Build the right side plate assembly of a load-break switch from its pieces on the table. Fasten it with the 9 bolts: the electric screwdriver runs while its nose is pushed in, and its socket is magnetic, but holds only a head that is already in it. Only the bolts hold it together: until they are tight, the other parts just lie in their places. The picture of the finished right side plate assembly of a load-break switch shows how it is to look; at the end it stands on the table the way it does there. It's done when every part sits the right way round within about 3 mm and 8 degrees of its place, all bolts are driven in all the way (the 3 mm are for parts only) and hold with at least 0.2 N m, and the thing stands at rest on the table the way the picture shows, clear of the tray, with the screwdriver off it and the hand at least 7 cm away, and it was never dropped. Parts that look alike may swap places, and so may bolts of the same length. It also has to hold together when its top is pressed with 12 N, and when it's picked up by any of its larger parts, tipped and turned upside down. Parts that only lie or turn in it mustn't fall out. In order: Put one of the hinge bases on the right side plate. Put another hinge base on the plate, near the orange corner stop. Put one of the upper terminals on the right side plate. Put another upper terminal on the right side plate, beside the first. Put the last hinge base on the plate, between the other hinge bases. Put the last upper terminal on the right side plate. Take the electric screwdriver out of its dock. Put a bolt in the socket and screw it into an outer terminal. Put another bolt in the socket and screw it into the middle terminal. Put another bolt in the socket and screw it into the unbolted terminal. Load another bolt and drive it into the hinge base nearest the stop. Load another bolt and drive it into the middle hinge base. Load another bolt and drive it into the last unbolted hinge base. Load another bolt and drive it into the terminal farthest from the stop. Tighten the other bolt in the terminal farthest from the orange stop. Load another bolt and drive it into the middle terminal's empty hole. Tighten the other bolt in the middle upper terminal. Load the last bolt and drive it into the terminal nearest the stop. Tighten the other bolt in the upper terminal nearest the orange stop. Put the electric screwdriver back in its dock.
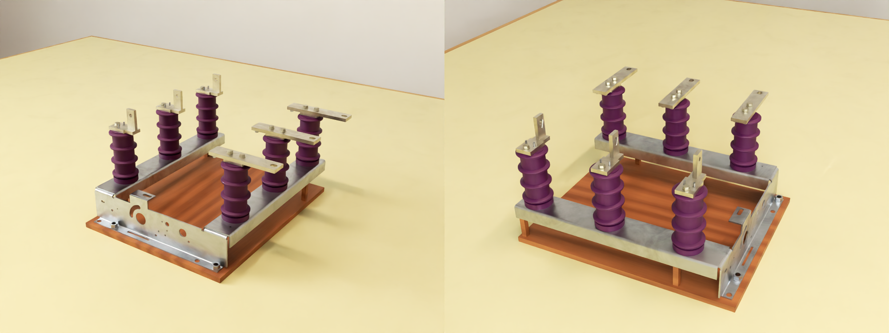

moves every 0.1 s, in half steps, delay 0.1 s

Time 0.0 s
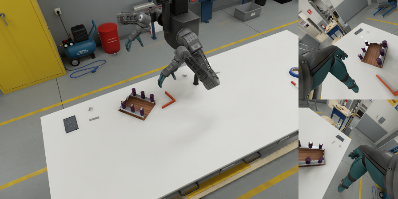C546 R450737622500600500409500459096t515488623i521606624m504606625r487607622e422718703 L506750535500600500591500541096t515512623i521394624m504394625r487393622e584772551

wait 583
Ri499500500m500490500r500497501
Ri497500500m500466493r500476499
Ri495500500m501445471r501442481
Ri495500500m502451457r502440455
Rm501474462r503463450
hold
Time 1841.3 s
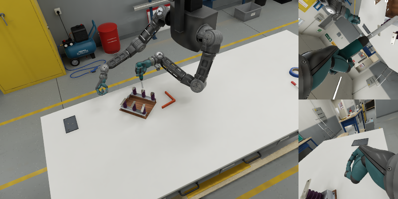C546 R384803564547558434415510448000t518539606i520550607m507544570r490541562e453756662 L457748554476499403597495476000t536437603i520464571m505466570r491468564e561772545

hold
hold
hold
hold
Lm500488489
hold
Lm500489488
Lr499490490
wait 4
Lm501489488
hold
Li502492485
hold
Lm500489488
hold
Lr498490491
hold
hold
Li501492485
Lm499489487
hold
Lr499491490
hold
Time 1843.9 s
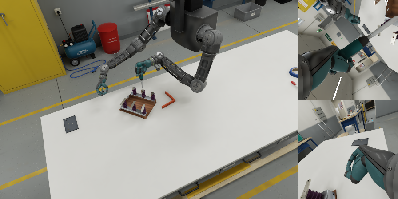C546 R384803564547558434415510448000t518539606i520550607m507544570r490541562e453756662 L457748554476499403597495476000t536437603i520464571m505466569r490468564e561772545

Lm500488489r500491490
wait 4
L499500504
L500500508502500500500m500488490
L501502512504500499500
L499504515506500501500
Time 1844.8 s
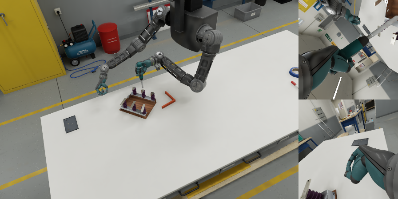C546 R384803564547558434415510448000t518539606i520550607m507544570r490541562e453756662 L457749555476499403597495476000t536437603i520464571m505466569r491468564e561773546

L500506518509500502500
L500506518
L499506515504500501500
L500506508504500501500e497498503
L499506504
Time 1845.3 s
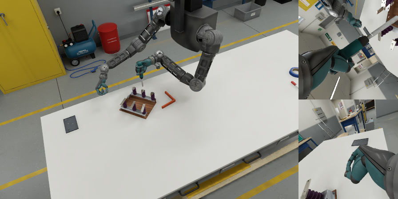C546 R384803564547558434415510448000t518539606i520550607m507544570r490541562e453756662 L457751559476503403597498476000t536437603i520464571m505466569r491468564e560773549

L500504502m500487490
hold
L500500500
hold
hold
hold
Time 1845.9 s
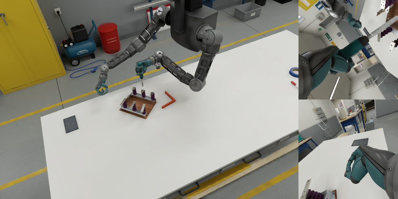C546 R384803564547558434415510448000t518539606i520550607m507544570r490541562e453756662 L457752559476503403597498476000t536437603i520464571m505465571r491468564e560773549

hold
hold
hold
Lm500489488r499491490
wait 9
Lm500489488
hold
hold
hold
hold
hold
hold
hold
Lm500489487
hold
hold
hold
Lm500488489
hold
hold
Lr499490491
hold
Lm500488490
Li501492485
hold
